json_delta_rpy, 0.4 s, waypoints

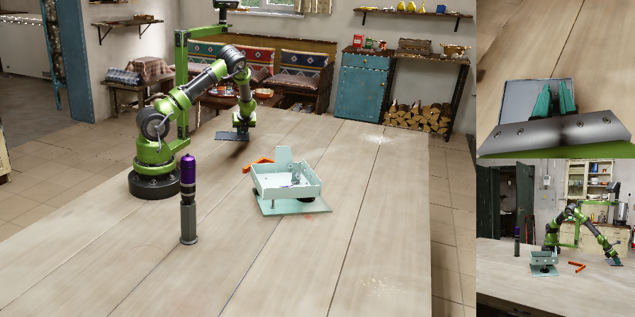R 53 562 781, -32 56 -76, 86 50 1, 18. Camera 668 -895 1361, -36 84 -41, 91 41 4

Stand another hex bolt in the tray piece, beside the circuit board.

{"arm": {"position": {"x": -1.1, "y": -0.1, "z": 7.0}, "rotation": {"roll": -0.5, "pitch": 1.1, "yaw": 2.5}}}
